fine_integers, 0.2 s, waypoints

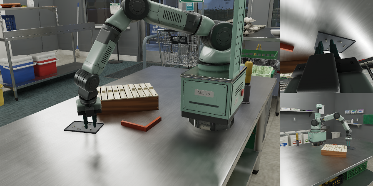R 417 333 32, 22 -22 -95, 69 72 0, 24. Camera -332 1118 513, 51 -80 -31, -85 -53 -3
41657,33328,3214,10578,26415,-1745,2416

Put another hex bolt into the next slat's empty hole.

41144,33901,3838,8252,20478,-4317,2416
